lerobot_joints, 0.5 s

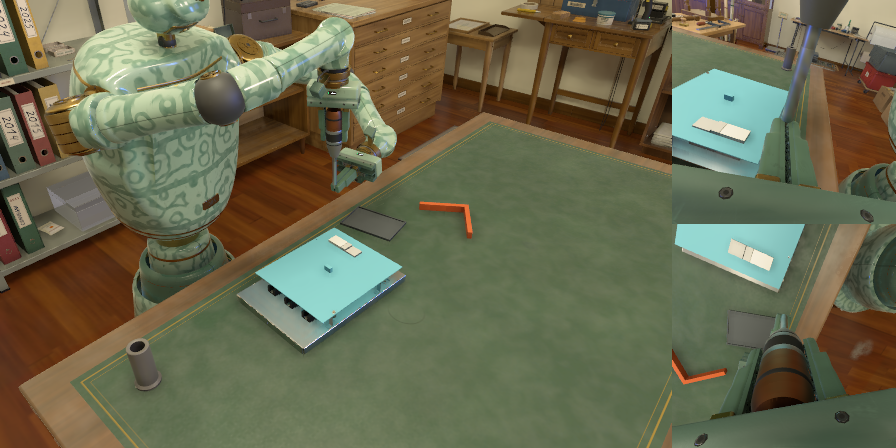R joints 117 -12 -84 69 -119 121 109, 449 129 278, 0 -1 -100, -93 -37 0, 38. L joints 66 61 -77 101 -39 61 -118, 450 139 140, -7 -98 -19, -100 7 0, 2. Torso joints 246. Base. Camera 1011 -790 775, -43 70 -57, 86 52 -1
{"right_j1.pos": 116.5, "right_j2.pos": -12.2, "right_j3.pos": -84.3, "right_j4.pos": 68.6, "right_j5.pos": -119.4, "right_j6.pos": 121.4, "right_j7.pos": 109.0, "right_grip.pos": 34, "left_j1.pos": 65.7, "left_j2.pos": 61.3, "left_j3.pos": -77.5, "left_j4.pos": 101.2, "left_j5.pos": -38.8, "left_j6.pos": 60.8, "left_j7.pos": -118.1, "left_grip.pos": 2, "t1.pos": 246.2, "forward.pos": 0.0, "left.pos": 0.0, "turn_left.pos": 0.0}

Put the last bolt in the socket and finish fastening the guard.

{"right_j1.pos": 116.6, "right_j2.pos": -12.2, "right_j3.pos": -84.3, "right_j4.pos": 68.6, "right_j5.pos": -119.4, "right_j6.pos": 121.4, "right_j7.pos": 108.8, "right_grip.pos": 25, "left_j1.pos": 65.7, "left_j2.pos": 61.2, "left_j3.pos": -77.5, "left_j4.pos": 101.2, "left_j5.pos": -38.8, "left_j6.pos": 60.7, "left_j7.pos": -118.0, "left_grip.pos": 15, "t1.pos": 246.3, "forward.pos": 0.0, "left.pos": 0.0, "turn_left.pos": 0.0}
